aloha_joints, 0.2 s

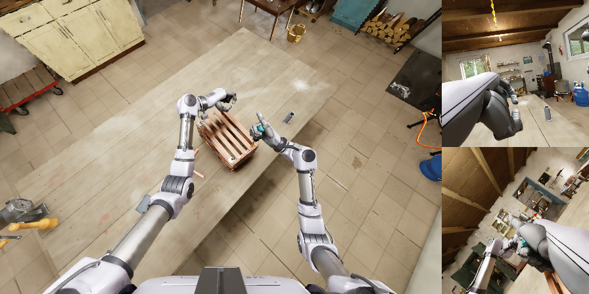R joints 2 17 111 104 -53 20, 478 -98 358, -14 98 12, 99 12 11, 0, tips 67 94 80, 21 32 66, 5 30 60, -10 27 56, -27 38 70. L joints 36 -13 72 55 -66 -34, 650 -55 292, 4 -71 -70, -67 50 -54, 1, tips 16 -35 109, 22 -59 110, 5 -44 74, -11 -40 66, -27 -37 60. Torso joints 702. Base. Head 0 69. Camera 216 0 869, 36 0 -93, 0 -100 0
[0.632, -0.225, 1.252, 0.958, -1.158, -0.601, 0.01, 0.016, -0.035, 0.109, 0.022, -0.059, 0.110, 0.005, -0.044, 0.074, -0.011, -0.040, 0.066, -0.027, -0.037, 0.060, 0.038, 0.292, 1.937, 1.811, -0.931, 0.344, 0.00, 0.067, 0.094, 0.080, 0.021, 0.032, 0.066, 0.005, 0.030, 0.060, -0.010, 0.027, 0.056, -0.027, 0.038, 0.070, 0.702, 0.000, 0.000, 0.000, -0.001, 1.202]

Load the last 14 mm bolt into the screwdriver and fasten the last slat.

[0.633, -0.225, 1.251, 0.958, -1.157, -0.601, 0.01, 0.016, -0.035, 0.109, 0.022, -0.058, 0.110, 0.005, -0.044, 0.074, -0.011, -0.040, 0.066, -0.027, -0.037, 0.059, 0.039, 0.293, 1.943, 1.804, -0.930, 0.353, 0.00, 0.064, 0.095, 0.080, 0.021, 0.034, 0.064, 0.005, 0.033, 0.058, -0.010, 0.030, 0.052, -0.027, 0.039, 0.066, 0.702, 0.000, 0.000, 0.000, -0.001, 1.201]
